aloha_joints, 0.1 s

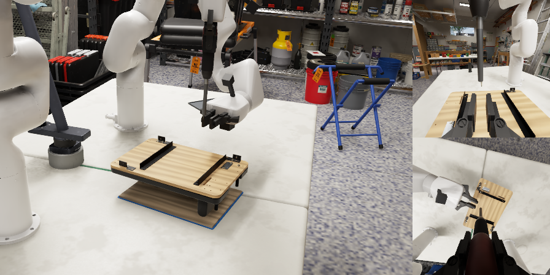R joints -12 7 59 82 -7 95 35, 424 -14 409, 0 -2 -100, 19 -98 2, 34. L joints 3 24 6 127 83 92 -151, 430 26 191, -26 -97 1, -97 26 0, 16. Camera 670 -1010 610, -22 89 -40, 96 26 5
[0.048, 0.413, 0.098, 2.215, 1.445, 1.602, -2.628, 0.18, -0.215, 0.120, 1.022, 1.436, -0.114, 1.655, 0.605, 0.38]

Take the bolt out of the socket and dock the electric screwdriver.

[0.048, 0.413, 0.099, 2.215, 1.445, 1.602, -2.628, 0.18, -0.214, 0.122, 1.023, 1.432, -0.115, 1.658, 0.605, 0.00]
